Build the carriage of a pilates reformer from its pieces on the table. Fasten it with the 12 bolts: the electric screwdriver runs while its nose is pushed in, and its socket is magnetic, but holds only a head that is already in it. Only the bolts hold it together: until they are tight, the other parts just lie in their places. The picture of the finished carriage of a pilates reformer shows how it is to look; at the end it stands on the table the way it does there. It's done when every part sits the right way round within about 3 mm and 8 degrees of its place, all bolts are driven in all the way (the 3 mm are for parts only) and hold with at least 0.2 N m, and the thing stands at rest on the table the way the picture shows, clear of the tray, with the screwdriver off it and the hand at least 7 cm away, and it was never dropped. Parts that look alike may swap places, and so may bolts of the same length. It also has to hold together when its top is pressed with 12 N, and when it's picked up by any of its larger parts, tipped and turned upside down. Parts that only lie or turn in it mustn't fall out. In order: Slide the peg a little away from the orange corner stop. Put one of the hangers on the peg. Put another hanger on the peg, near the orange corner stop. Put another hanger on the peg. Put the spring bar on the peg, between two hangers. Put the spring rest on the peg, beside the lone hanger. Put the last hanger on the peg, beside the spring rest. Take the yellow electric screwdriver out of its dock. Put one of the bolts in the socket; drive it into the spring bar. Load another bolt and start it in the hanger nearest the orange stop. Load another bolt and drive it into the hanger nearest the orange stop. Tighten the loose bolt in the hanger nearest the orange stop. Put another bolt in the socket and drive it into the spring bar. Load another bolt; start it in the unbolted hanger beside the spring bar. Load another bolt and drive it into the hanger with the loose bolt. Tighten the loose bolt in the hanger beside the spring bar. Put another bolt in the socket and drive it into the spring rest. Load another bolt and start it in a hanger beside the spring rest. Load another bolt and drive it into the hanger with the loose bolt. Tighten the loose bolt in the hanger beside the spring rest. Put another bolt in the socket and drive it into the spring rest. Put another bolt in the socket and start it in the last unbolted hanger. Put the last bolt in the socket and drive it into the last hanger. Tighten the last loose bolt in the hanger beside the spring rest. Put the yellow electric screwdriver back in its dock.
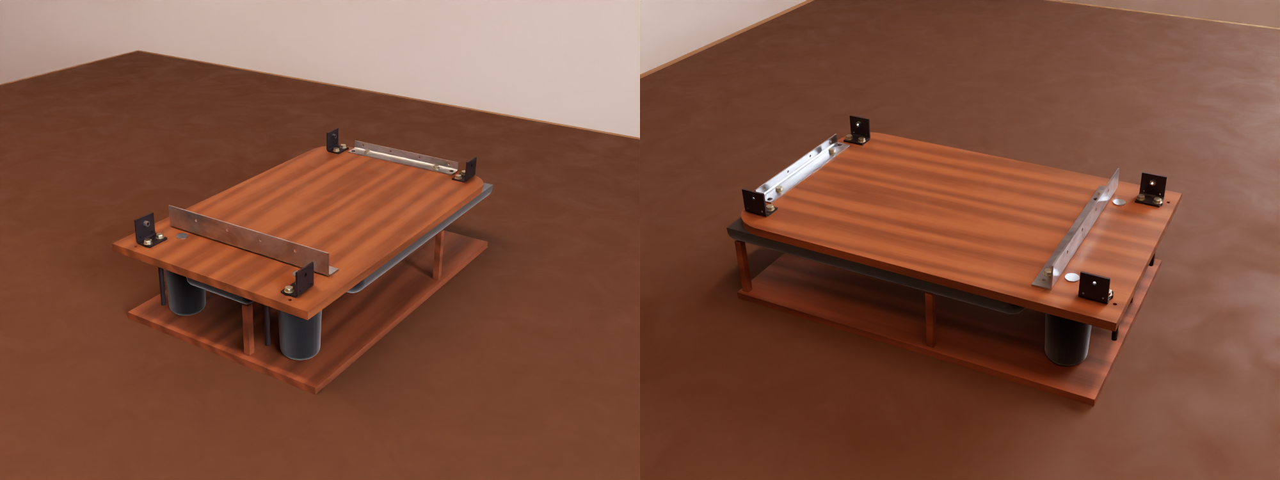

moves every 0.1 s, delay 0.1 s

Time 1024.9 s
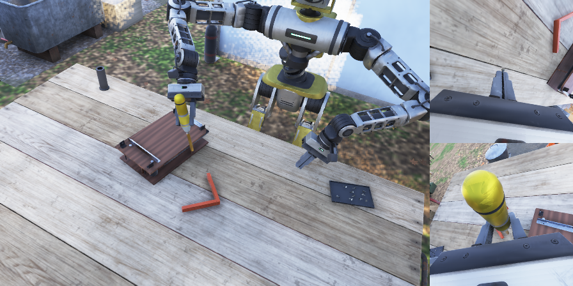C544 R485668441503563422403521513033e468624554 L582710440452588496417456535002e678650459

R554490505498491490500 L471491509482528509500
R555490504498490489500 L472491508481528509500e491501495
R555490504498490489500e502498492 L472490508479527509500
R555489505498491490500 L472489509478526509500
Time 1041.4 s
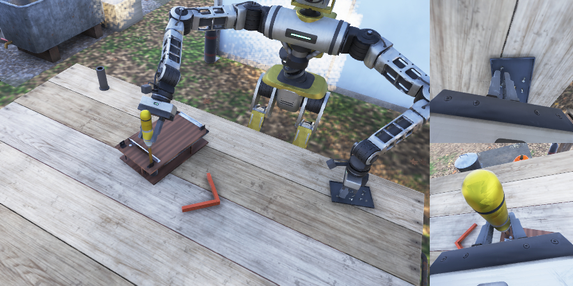C544 R452679433472564428407499536033e471628543 L623725421500600500540500592008e680643458

hold
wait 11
R500499500
hold
R500500500
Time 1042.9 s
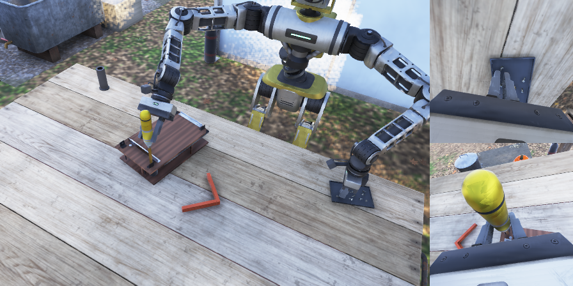C544 R452679433472564428407499536033e471628542 L623725421500600500540500592008e680643458

Re501497498
R500500500 Le500499500
Re500499500
R500501501
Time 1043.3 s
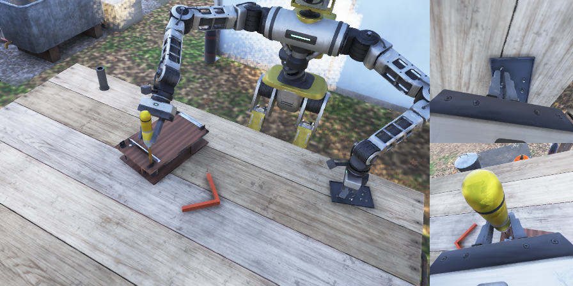C544 R452679433472564428406499535033e472626542 L623725421500600500540500592008e680643458

hold
hold
R499501500
hold
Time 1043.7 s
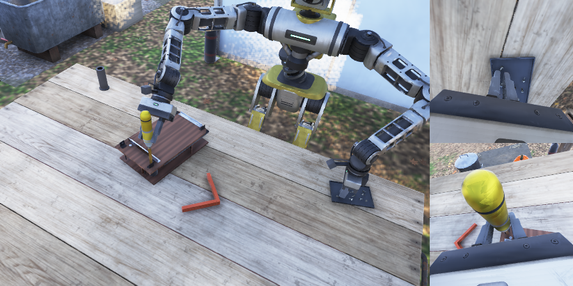C544 R452679433472564428407500536033e472627542 L624725421500600500540500592008e680643458

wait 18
R500500500
hold
R499499500
hold
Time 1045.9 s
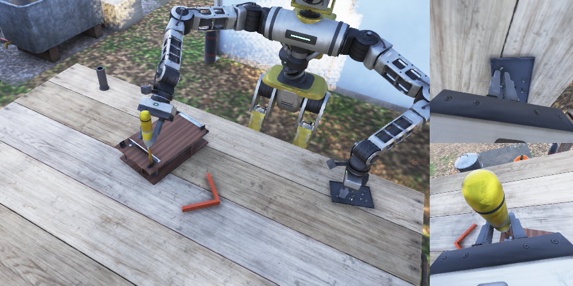C544 R452679433472564428407500536033e472627542 L624725421500600500540500592008e680643458

hold
hold
R500500499
R500501500
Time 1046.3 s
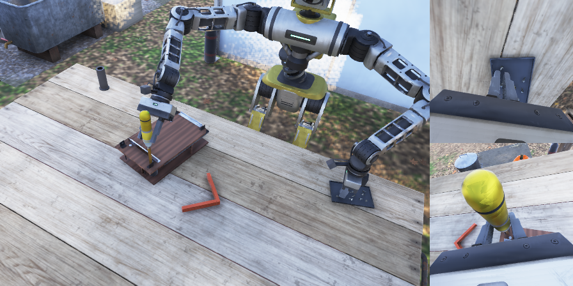C544 R452679433472564428407500536033e472627542 L624725421500600500540500592008e680643458

hold
hold
hold
hold
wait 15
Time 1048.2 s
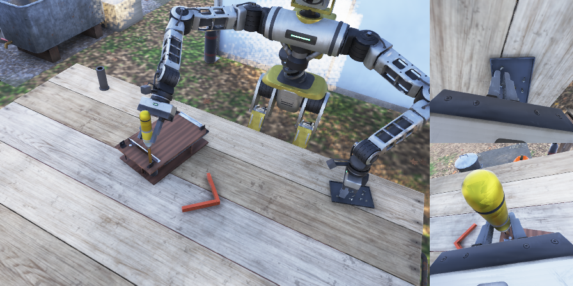C544 R452679433472564428407499536033e472627542 L624725421500600500540500592008e680643458

R500500500
R501499500
hold
R500498500
hold
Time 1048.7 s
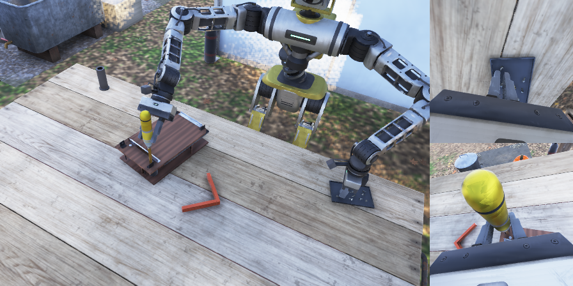C544 R452679433472564428407499536033e472627542 L623725421500600500540500592008e680643458

R500498499
R500499499
R501500499
R500501500
